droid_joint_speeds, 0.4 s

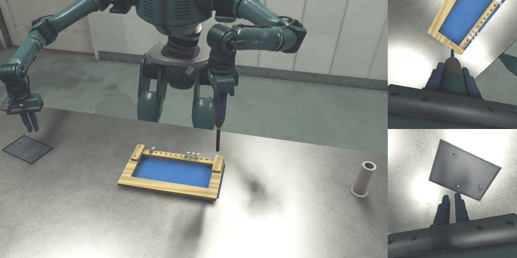R joints 46 52 -48 77 -112 87 -4, 505 -384 71, 3 7 -100, 34 -94 -6, 11. L joints 80 45 -67 86 81 -105 -27, 520 269 259, 0 0 -100, -91 -40 0, 35. Torso joints 409. Base. Camera 1361 393 832, -77 -18 -61, -23 97 0

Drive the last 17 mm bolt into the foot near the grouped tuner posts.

[0.02, -0.04, -0.05, -0.51, -0.10, -0.15, -0.20, 0.90, 0.00, 0.00, 0.00, 0.00, 0.00, 0.00, 0.00, 0.99, 0.000, 0.000, 0.000, 0.000]
